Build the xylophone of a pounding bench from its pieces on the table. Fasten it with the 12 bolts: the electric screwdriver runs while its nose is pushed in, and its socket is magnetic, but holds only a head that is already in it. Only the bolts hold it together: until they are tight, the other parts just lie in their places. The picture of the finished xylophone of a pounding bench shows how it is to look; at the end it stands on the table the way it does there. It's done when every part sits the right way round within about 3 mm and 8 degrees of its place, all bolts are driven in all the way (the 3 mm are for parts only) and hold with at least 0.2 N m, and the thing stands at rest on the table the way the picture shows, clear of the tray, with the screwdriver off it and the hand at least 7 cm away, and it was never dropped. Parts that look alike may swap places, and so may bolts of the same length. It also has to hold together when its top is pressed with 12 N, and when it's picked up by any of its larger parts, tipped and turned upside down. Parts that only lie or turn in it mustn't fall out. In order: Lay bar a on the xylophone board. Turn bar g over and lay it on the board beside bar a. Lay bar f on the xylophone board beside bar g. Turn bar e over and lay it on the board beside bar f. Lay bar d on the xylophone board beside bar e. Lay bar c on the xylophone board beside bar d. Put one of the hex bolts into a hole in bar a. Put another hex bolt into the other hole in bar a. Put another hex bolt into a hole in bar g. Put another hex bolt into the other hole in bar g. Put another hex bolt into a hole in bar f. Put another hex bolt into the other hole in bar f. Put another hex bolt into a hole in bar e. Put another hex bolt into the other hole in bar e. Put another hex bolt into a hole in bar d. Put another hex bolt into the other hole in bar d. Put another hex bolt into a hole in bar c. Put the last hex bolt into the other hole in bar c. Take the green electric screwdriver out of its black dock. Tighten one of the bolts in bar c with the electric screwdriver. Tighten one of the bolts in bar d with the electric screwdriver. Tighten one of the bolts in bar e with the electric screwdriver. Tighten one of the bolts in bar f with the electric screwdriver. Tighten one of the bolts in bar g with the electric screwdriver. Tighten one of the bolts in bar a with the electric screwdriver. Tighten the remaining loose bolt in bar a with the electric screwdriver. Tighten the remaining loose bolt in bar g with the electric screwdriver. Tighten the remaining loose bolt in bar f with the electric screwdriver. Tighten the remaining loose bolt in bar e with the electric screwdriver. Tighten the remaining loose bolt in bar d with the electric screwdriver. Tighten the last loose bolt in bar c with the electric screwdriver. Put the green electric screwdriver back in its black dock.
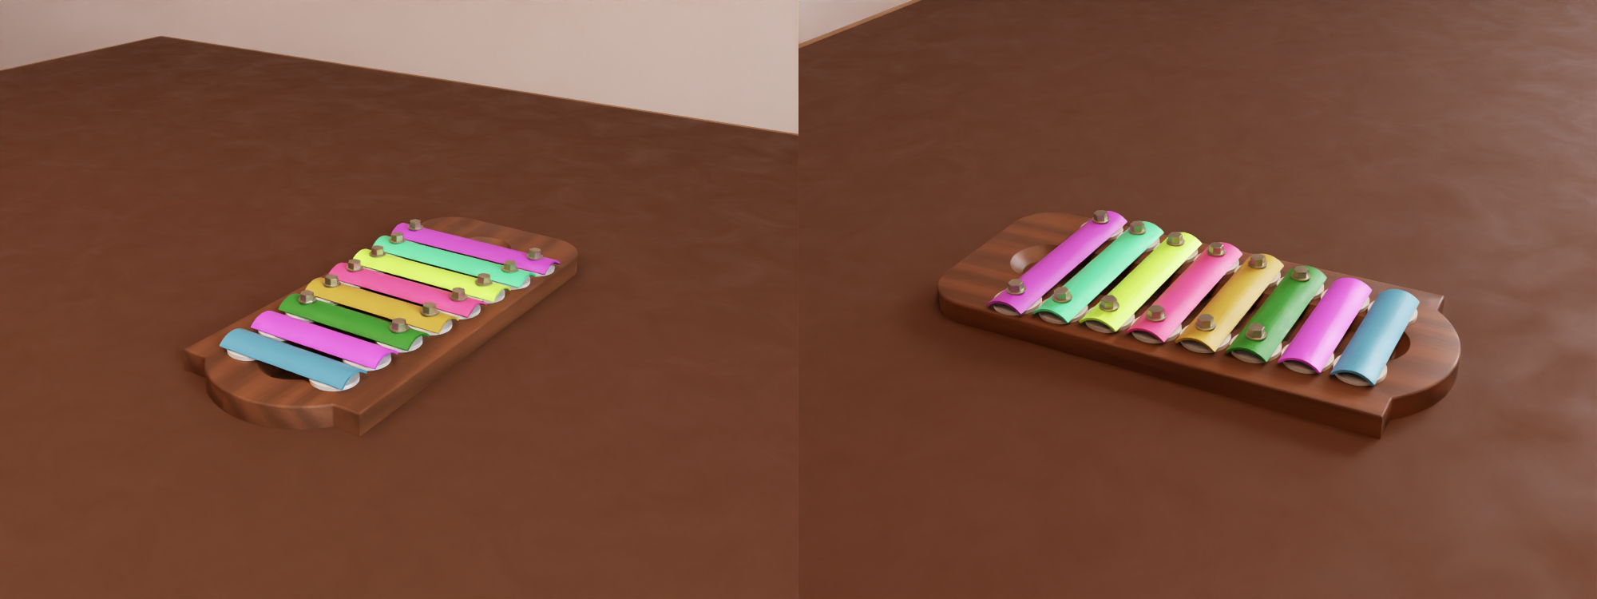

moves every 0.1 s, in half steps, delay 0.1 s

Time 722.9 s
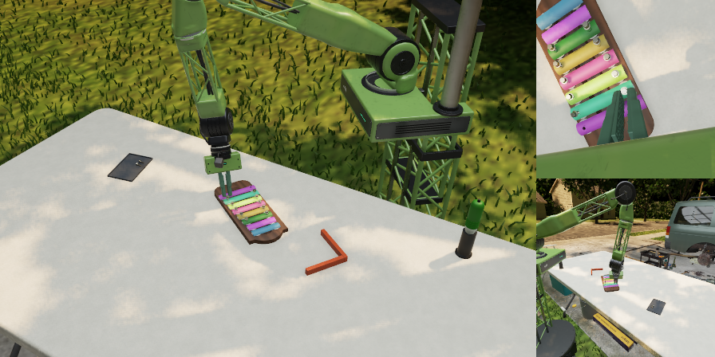C536 R467775599512591459403502475008e449601623

hold
R498504499
R500506500
R500506500
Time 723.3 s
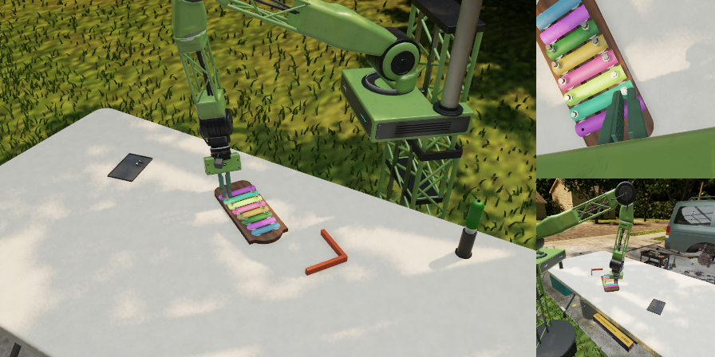C536 R467776599512591459403502475008e448602622

R500504500
hold
hold
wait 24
R500500500500500500515
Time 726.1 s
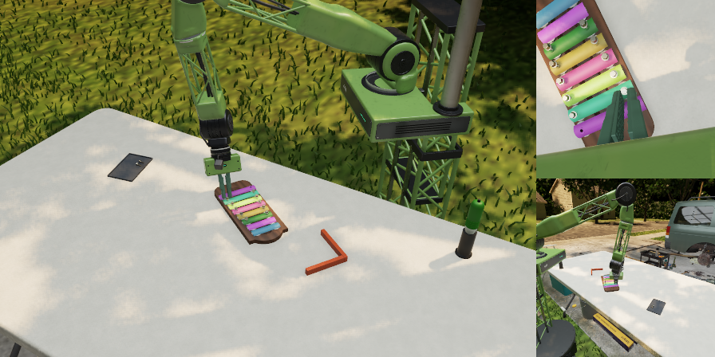C536 R467776599512591459403502475008e448603622

R500500500500500500506
hold
hold
hold
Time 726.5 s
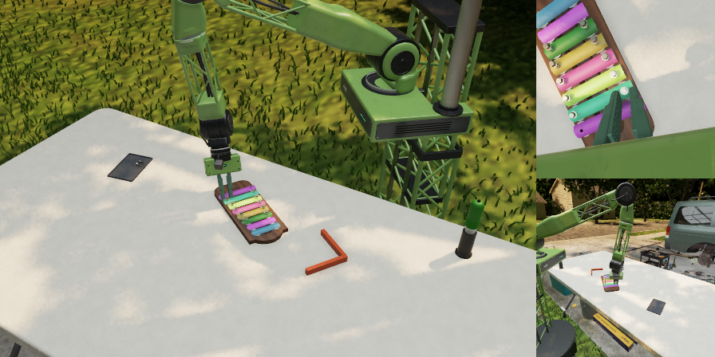C536 R467776599512591459403502475014e448603622

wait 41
R499496502
R495484505502502501500
R487472509508506502500
R480470513517510505500
R474476518524514504500
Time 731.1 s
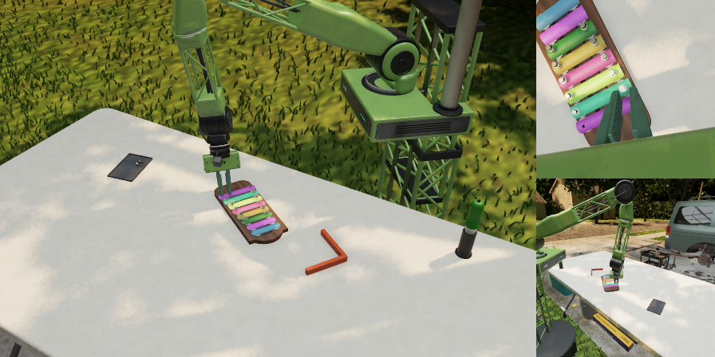C536 R465772601510592463402501478014e452596622

R466482526528518504500
R460486532530520504500
R457492534531522502500
R460496532529524502500
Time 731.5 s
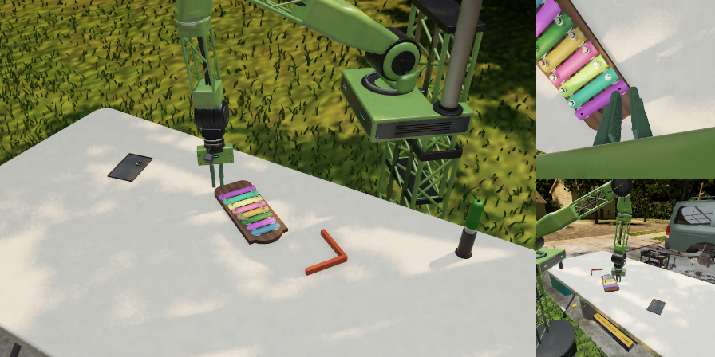C536 R457768607503598482400502493014e457589619

R460498531529524502500
R460498531529524502500
R459498528527526501500
R461498529525528499500
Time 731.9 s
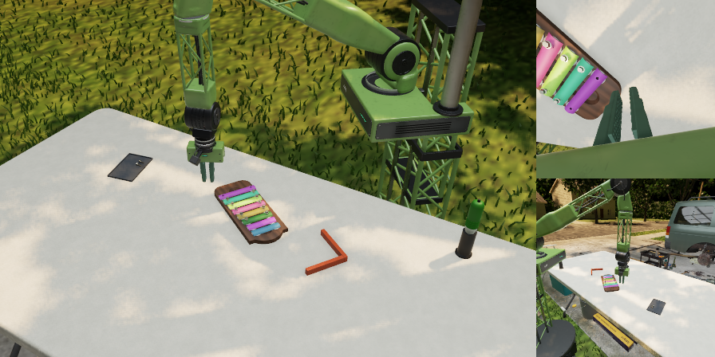C536 R449768615501600502401501512014e458588616

R460498531523528498500
R460500531523530498500
R461500529521530498500
R463500527521530498500
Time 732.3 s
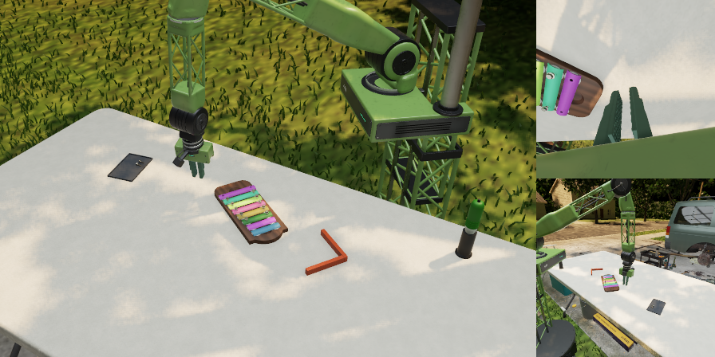C536 R441767622505598519406499534014e457590616

R463498529519530497500
R461496529518532497500
R463498529518532497500
R464500525516532496500
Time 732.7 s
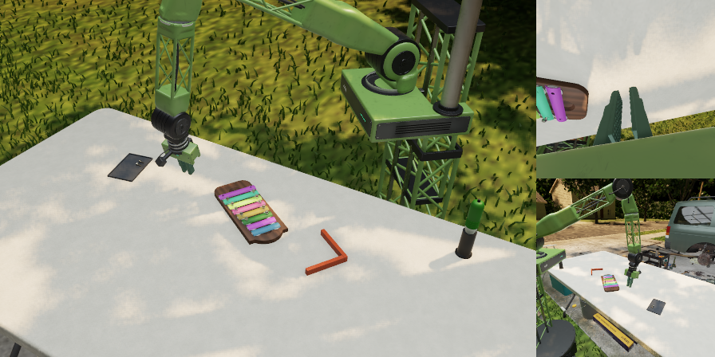C536 R433766629514594530417495555014e453595619

R464500523514532494500
R464500525512532493500
R462502525512534493500
R463500523510534492500
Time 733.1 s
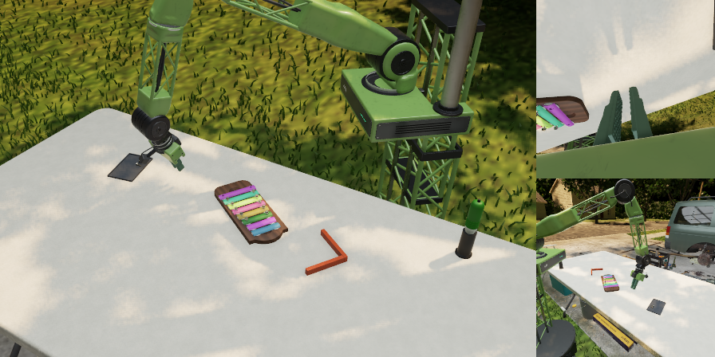C536 R425766634527590534433492574014e448601624

R464500525508534492500
R466498526508532492500
R468498526507532490500
R468496526505534489500
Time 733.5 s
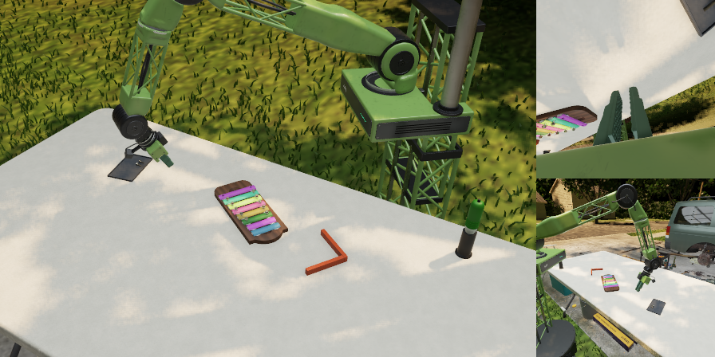C536 R418766640541585531453491588014e443609632

R468496526505534489500
R468500524503534488500
R465502521501534488500
R464502523500534485500
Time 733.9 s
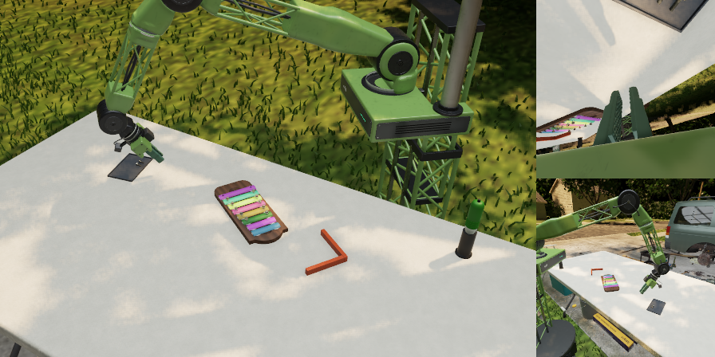C536 R411765645556580521477491597014e438618642

R463502521500532485500
R463502521498532485500
R463502523496532484500
R462508525494532484500
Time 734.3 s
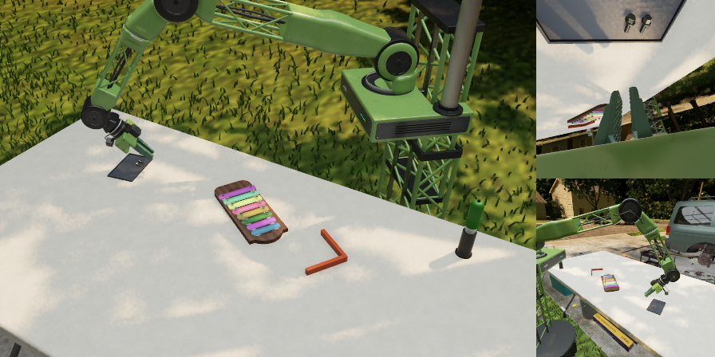C536 R404765649567574506498493600014e434627651

R462510525492532483500
R464510525490530483500
R469512523490526483500
R474514520490522485500
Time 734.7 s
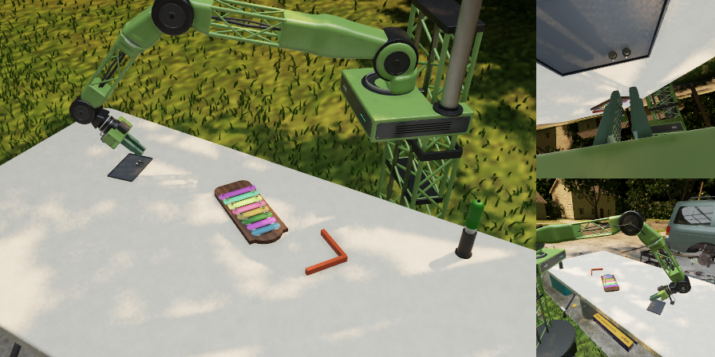C536 R395767655575564483524497597014e428646667

R477516516493516488500
R482518514496508493500
R487518509
R490516508
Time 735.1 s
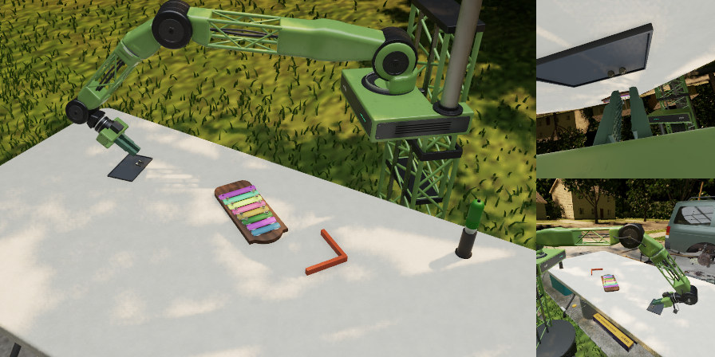C536 R390770659578557473533500594014e427658672

R492512506
R495508503
R498504501
R498504501
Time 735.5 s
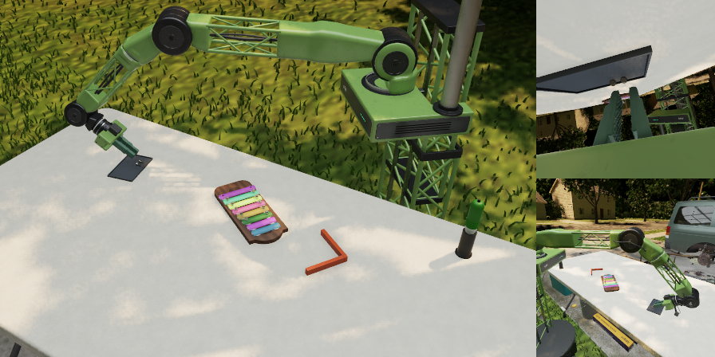C536 R389772660578557473533500594014e427661673

R498504501
R499504502
hold
hold
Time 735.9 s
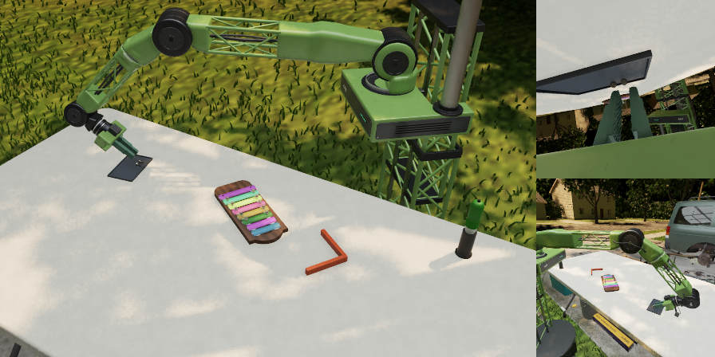C536 R388773660578557473533500594014e427662673

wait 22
R504502499
R514504495500498500500
R518508495500496500500
R516510496500496500500
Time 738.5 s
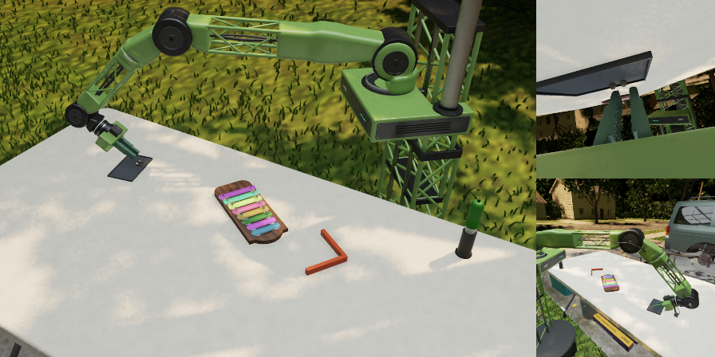C536 R390774659578557474532500595014e427661672

R511512497
R507510498
R503508497
hold
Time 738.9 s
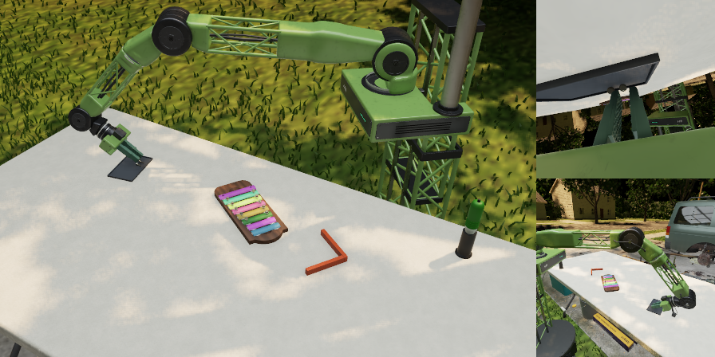C536 R393776659578557475531500595014e427661671

R501504498
hold
hold
R500502500
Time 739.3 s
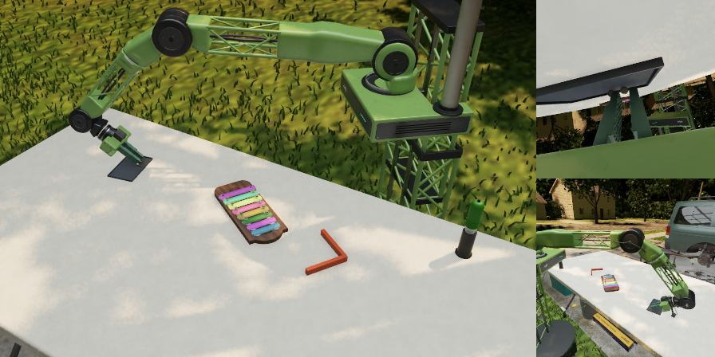C536 R393777658578557475531500595014e427661671

hold
hold
hold
R500500500500500500486
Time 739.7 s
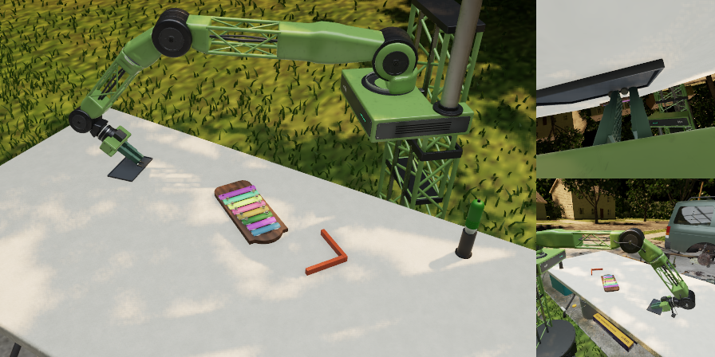C536 R393777658578557475531500595014e427662671

hold
hold
hold
hold
